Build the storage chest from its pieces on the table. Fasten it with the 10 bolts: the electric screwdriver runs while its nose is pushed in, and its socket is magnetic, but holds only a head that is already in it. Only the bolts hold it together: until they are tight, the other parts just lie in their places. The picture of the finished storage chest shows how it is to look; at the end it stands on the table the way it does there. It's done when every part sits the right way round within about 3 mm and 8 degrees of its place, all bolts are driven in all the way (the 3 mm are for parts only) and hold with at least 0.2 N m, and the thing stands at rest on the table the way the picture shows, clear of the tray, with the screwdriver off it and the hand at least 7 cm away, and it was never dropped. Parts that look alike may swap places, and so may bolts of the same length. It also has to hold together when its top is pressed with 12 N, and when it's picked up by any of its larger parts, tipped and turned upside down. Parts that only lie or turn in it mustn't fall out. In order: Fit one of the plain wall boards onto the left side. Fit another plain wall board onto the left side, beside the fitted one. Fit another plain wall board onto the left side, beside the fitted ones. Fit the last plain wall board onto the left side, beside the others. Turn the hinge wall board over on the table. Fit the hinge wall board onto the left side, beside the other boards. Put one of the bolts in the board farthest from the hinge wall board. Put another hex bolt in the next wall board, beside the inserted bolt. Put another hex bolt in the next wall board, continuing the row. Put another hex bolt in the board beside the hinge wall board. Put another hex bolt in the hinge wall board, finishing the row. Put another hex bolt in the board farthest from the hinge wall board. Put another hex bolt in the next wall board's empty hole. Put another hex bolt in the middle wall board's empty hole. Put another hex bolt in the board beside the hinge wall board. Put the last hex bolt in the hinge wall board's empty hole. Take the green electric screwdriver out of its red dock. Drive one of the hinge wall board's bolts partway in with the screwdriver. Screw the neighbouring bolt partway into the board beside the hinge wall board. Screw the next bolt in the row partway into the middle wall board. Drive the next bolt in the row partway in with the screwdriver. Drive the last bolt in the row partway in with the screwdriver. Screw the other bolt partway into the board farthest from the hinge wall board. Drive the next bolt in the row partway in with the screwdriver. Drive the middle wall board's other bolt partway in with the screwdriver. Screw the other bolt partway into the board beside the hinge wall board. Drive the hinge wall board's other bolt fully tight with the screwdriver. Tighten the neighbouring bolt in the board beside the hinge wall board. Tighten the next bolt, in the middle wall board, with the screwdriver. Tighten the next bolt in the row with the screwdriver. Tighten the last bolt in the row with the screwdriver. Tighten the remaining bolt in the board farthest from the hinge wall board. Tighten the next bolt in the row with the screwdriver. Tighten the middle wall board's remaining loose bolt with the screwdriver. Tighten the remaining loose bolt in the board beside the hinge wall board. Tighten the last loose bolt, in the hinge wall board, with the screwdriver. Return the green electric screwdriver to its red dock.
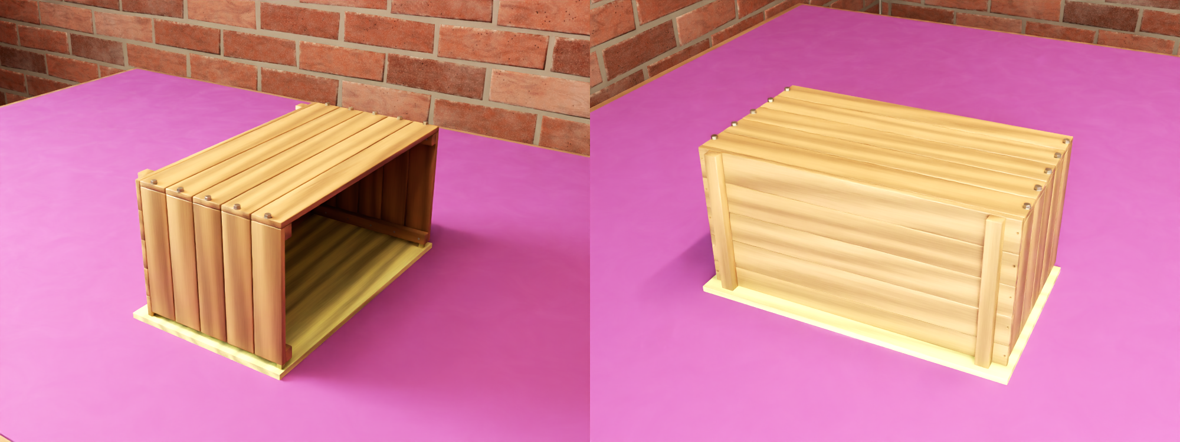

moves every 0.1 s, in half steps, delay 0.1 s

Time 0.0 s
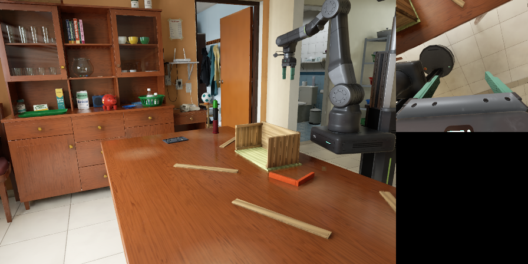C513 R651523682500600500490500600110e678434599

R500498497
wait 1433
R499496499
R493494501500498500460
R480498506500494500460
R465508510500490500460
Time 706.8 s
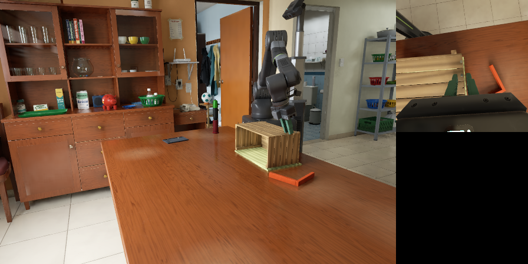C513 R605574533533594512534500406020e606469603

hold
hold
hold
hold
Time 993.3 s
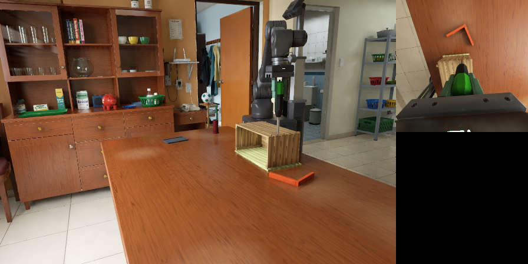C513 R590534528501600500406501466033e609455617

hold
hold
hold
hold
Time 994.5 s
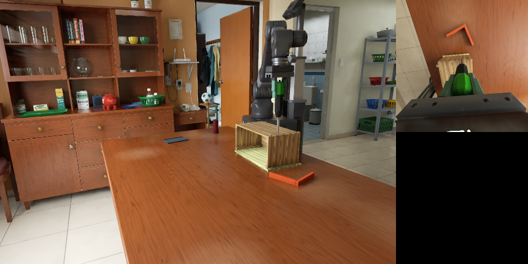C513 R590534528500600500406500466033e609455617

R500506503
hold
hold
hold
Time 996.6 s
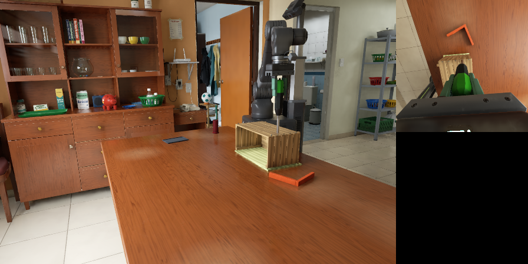C513 R590532528500600500406501466033e609455617

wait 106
R496494501
R490492499
R480488494
R470486490
R470486490
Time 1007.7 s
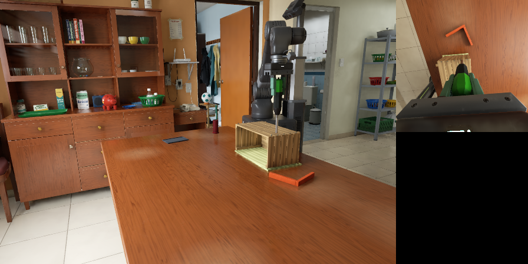C513 R586531526500600500406501466033e607456616

R476490493
R486496497
R494504500
R499508501
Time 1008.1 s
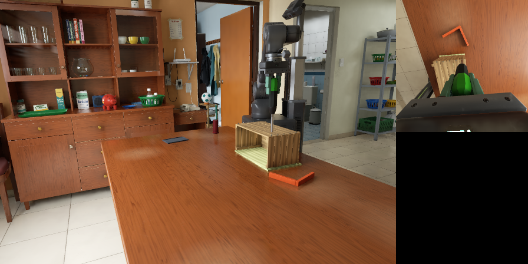C513 R583530525501600500406501466033e605458614

R500510503
R500510503
R501508504
R500508503
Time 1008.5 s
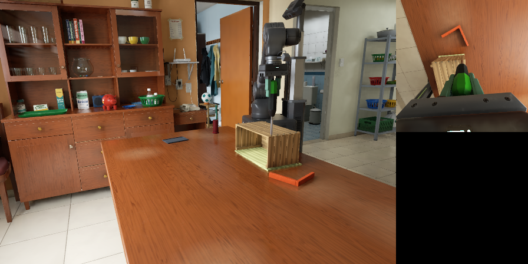C513 R583533525501600500406501466033e605458614

R499508501
R499506501
R500506503
R500506503
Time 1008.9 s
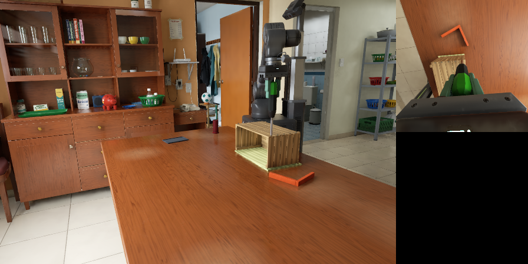C513 R582534525500600500406500466033e605458613

R500506503
hold
hold
hold
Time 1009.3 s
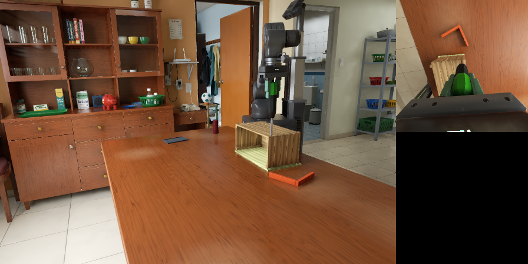C513 R582534525500600500406500466033e605458613

hold
hold
hold
hold
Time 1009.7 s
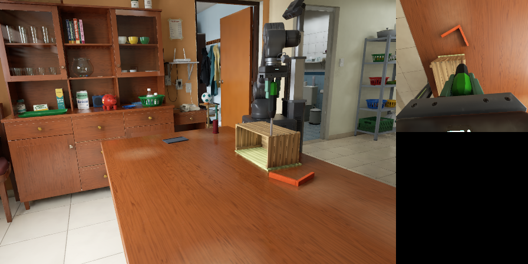C513 R582534525500600500406500466033e605458613

hold
hold
hold
hold
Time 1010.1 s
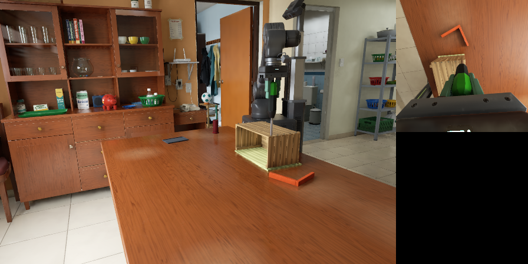C513 R582534525500600500406500466033e605458613

hold
R500506503
hold
hold
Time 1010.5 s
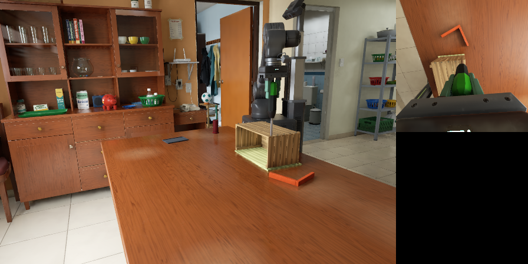C513 R582534525500600500406500466033e605458614

hold
hold
hold
hold
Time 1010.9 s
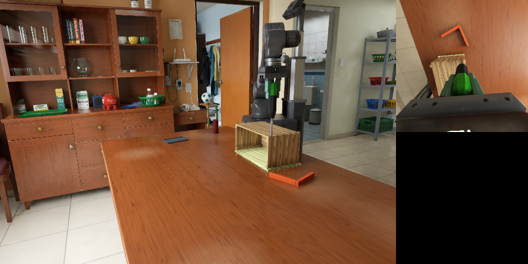C513 R582534525500600500406500466033e605458614

R499504501
hold
hold
hold
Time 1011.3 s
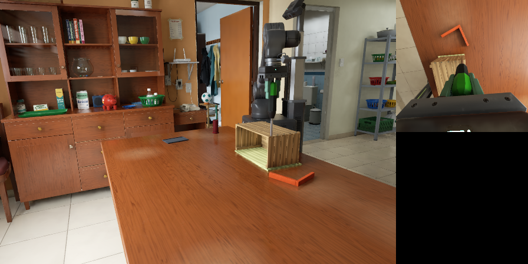C513 R582534525501600500406501466033e605459613

R500504503
hold
hold
hold
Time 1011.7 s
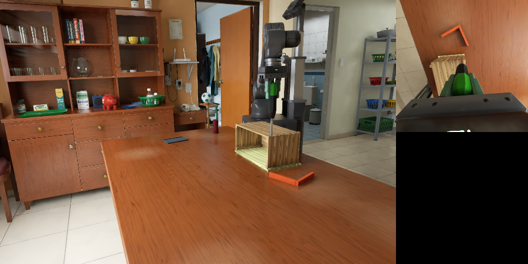C513 R582535525500600500406501466033e605458613

hold
R500506503
hold
R500506503
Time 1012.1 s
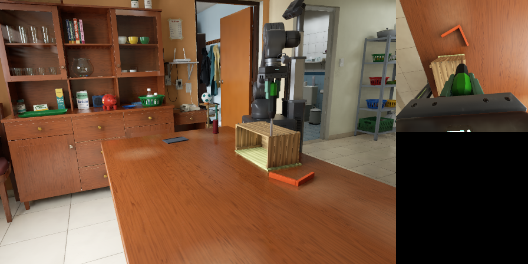C513 R582535525500600500406500466033e605458613

hold
hold
hold
hold
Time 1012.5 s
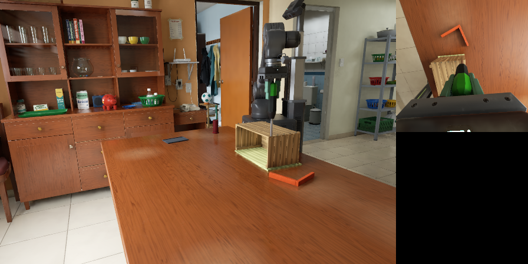C513 R582535525500600500406500466033e605458613

hold
hold
R500506503
hold
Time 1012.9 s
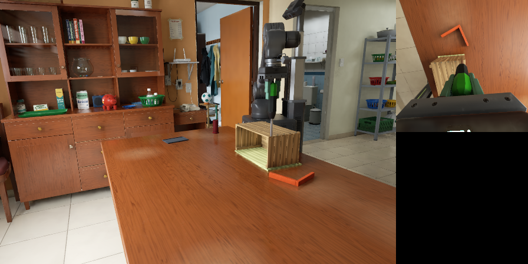C513 R582535525500600500406500466033e605458613

R501506501
hold
hold
hold
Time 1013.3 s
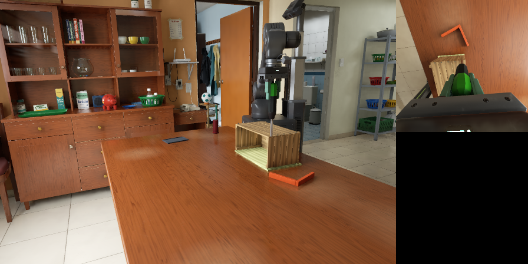C513 R583535525500600500406500466033e605459613

hold
R500506503
hold
R499506501
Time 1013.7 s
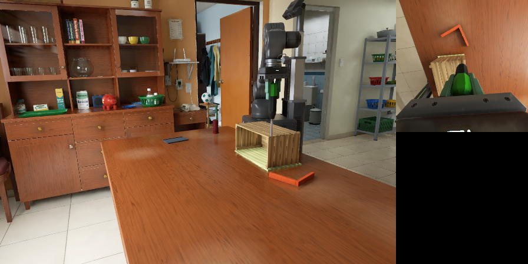C513 R583535525500600500406500466033e605459613

hold
hold
hold
hold
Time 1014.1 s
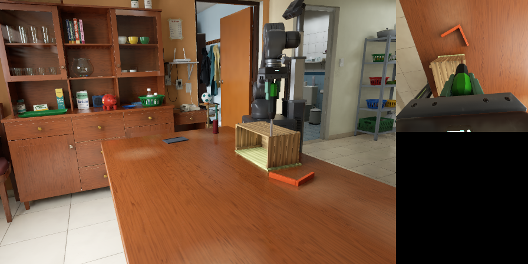C513 R582535525500600500406500466033e605459613

hold
hold
hold
hold
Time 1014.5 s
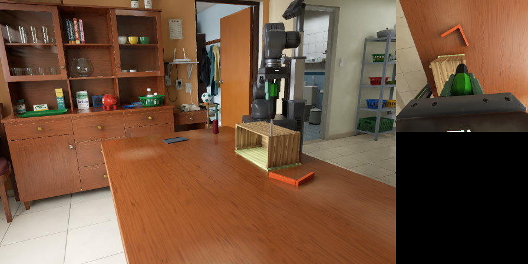C513 R582535525500600500406500466033e605459613

hold
hold
hold
hold
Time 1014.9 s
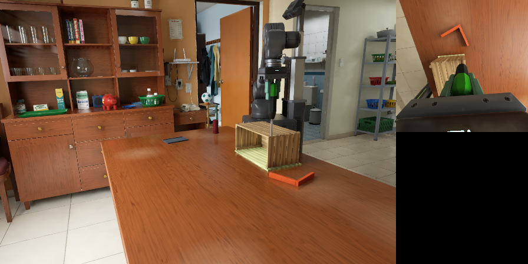C513 R582535525500600500406500466033e605459613

hold
hold
hold
hold
